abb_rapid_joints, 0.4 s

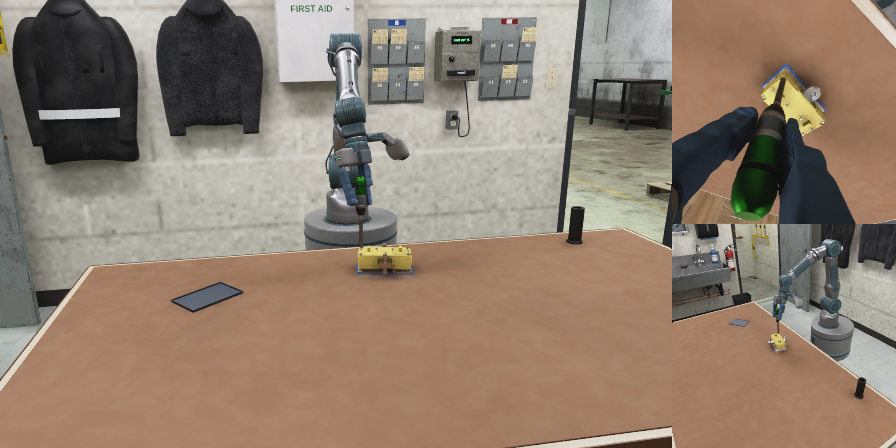R joints -22 0 123 12 41 -34, 434 200 186, 21 24 -95, -75 66 0, 30. Torso joints 17. Base. Camera 1818 651 550, -89 -35 -28, -36 93 -2
MoveAbsJ [-22.1,-0.2,122.5,12.3,41.3,-34.4], vmax, fine, tool0;
g_MoveTo 29.6;
Set_torso [16.9];
Set_base [0.0,0.0,0.0];

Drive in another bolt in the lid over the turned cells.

MoveAbsJ [-21.5,-0.1,123.1,13.0,41.1,-35.5], vmax, fine, tool0;
g_MoveTo 0.4;
